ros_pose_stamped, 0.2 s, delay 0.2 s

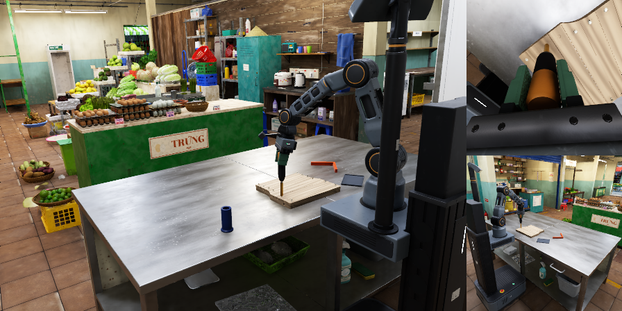R 455 147 949, 8 19 -98, 91 -42 0, 33. Base. Camera -700 1111 1415, 81 -51 -28, -54 -84 -4
pose: {position: {x: 0.4550, y: 0.1468, z: 0.9490}, orientation: {x: -0.838, y: -0.535, z: -0.087, w: 0.057}}
gripper: {position: 0.0327}
base: {forward: 0.0000, left: 0.0000, turn_left: 0.000}

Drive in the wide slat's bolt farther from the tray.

pose: {position: {x: 0.4550, y: 0.1468, z: 0.9442}, orientation: {x: -0.838, y: -0.535, z: -0.088, w: 0.056}}
gripper: {position: 0.0002}
